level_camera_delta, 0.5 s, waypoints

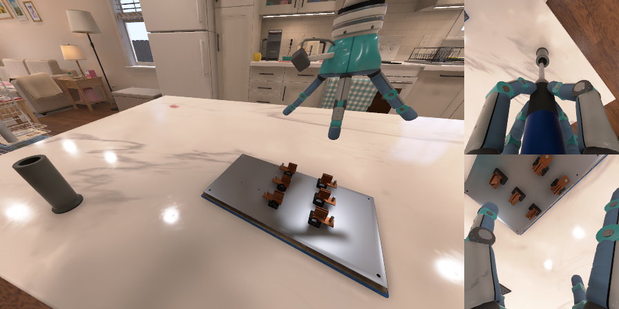R 200 108 283, 13 99 -8, 54 0 84, 126, tips 0 -73 123, 95 0 110, 0 73 123, -94 0 111. L -337 -19 209, 0 100 -1, -25 0 -97, 24, tips 0 19 122, 18 0 122, 0 -18 122, -19 0 122. Base. Camera 266, 0 56 83, 100 0 0

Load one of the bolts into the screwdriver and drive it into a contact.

R500500500t500500500i502500498m500499500r497500497 L501485501500500500485t500471479i462500468m500537468r538500468 B500500500
